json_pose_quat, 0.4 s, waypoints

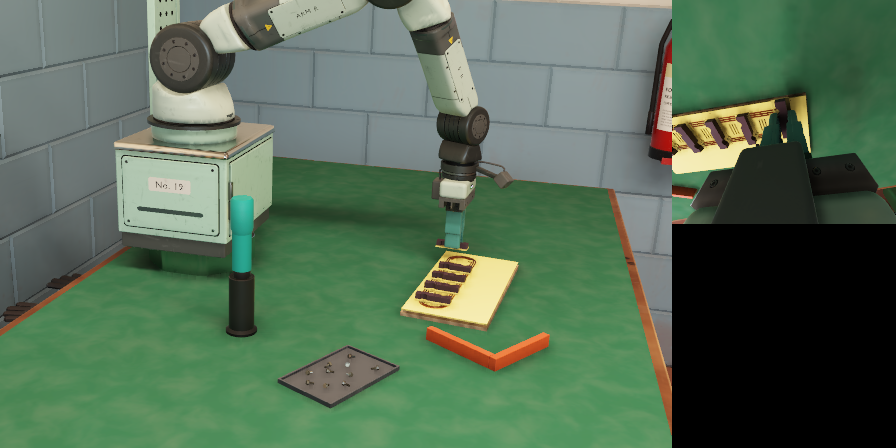R 459 125 50, 1 0 -100, 11 99 0, 13. Camera 577 -1385 552, -21 93 -31, 97 24 4
{"arm": {"position": [0.459, 0.125, 0.050], "rotation": [0.004, 0.056, 0.998, 0.000], "gripper": 0.013}}

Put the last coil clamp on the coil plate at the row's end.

{"arm": {"position": [0.479, 0.109, 0.033], "rotation": [0.005, 0.056, 0.998, 0.000], "gripper": 0.008}}
